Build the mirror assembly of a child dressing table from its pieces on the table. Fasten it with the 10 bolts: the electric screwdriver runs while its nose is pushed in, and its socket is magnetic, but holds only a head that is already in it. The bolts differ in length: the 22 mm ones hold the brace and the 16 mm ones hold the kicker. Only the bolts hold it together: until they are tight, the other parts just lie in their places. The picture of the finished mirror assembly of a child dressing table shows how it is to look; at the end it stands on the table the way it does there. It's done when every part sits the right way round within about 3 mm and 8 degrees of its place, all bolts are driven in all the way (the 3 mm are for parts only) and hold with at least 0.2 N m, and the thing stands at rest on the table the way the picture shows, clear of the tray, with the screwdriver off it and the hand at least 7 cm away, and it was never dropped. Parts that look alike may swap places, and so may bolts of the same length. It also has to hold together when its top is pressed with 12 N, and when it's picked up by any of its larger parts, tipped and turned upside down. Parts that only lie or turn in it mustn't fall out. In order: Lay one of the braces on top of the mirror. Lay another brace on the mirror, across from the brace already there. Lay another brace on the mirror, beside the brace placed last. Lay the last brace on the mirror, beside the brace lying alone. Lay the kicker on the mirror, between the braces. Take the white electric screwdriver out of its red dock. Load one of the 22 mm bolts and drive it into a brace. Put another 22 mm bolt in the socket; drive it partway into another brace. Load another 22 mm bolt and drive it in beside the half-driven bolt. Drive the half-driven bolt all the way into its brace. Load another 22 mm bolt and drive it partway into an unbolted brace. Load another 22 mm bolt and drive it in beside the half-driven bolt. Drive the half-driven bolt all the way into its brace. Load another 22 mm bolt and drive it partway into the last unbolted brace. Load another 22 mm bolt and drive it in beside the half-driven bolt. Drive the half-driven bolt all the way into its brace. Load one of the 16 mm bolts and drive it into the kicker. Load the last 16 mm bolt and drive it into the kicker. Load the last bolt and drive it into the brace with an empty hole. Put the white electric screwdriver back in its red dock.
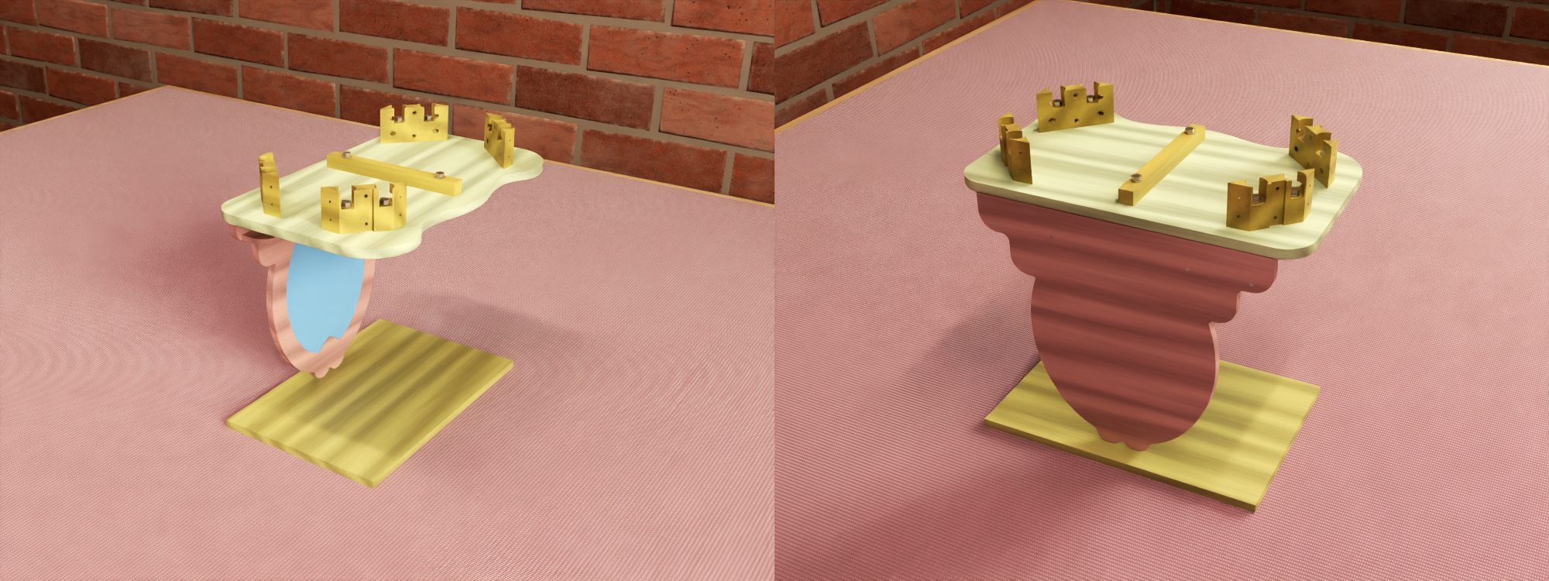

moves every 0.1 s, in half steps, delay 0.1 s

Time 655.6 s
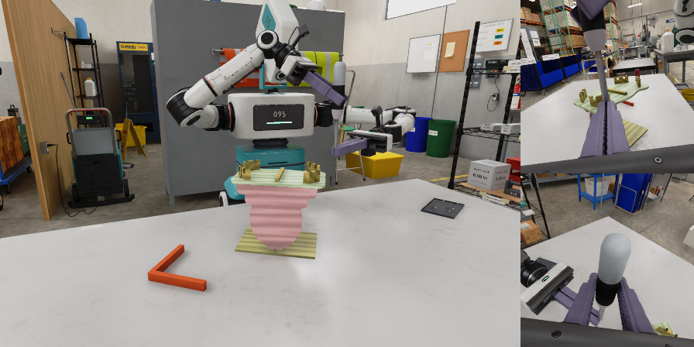C516 R553513473575555462453502412032e443520495 L550548476420510440440502580002e639538580

hold
hold
hold
R500500502
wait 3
R500500500
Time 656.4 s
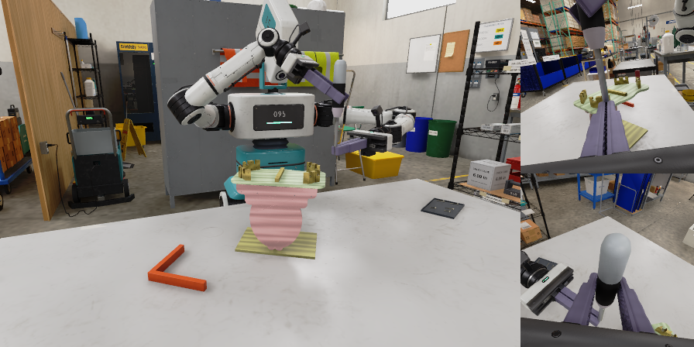C516 R553512473574555462453502412032e444519495 L550548476420509440440502580002e639538581

hold
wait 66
L498500500500500500514
L498500500500500500509
hold
L500498502
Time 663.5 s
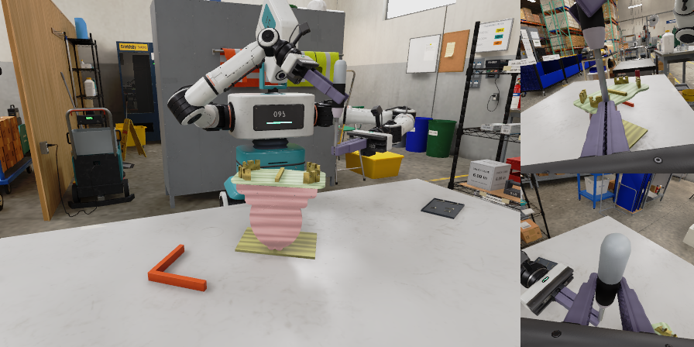C516 R553512473574555462453502412032e444519495 L549548476420509440440502580011e639538580

hold
hold
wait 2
R498496500
R496496499 L504502501
R495494497 L507502505
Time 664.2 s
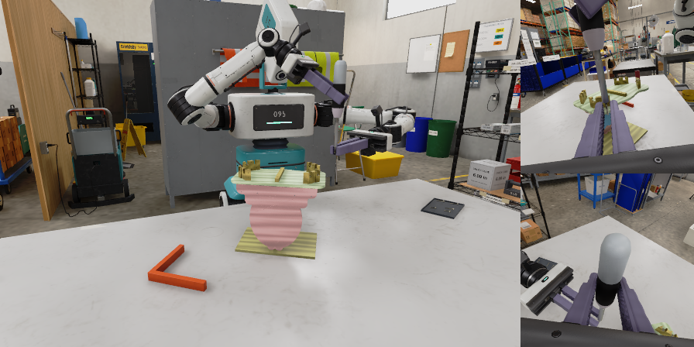C516 R553512473574555462453502412032e444519495 L549548476420509440440502580011e639538581

hold
R498498500 Le501518504
Le498532502
Le498536502
Le496534503
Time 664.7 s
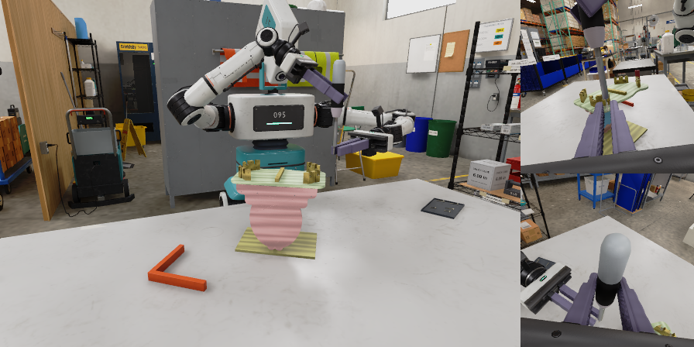C516 R552512472574555462453502412032e443519495 L550548477420509440440502580011e640542582

Le496536501
Le494536501
Le494540499
R498496498 L502498502500500500496e494534501
R491494498 L507500507
